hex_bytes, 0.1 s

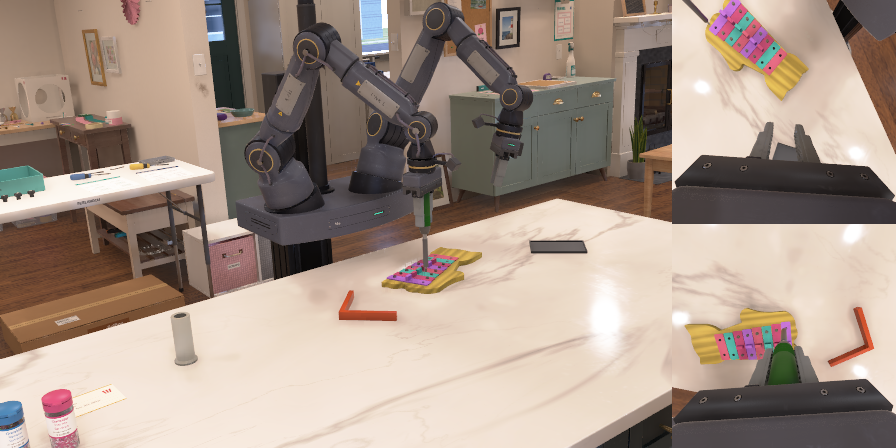R 178 495 1685, 0 100 1, -57 0 -82, 29. L 399 465 1906, -24 97 -3, -3 2 100, 30. Base. Camera 1434, -2 28 96, 100 7 0

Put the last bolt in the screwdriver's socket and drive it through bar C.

80380A827800800800FFF79B86C76C7E17328E4BB0800800800
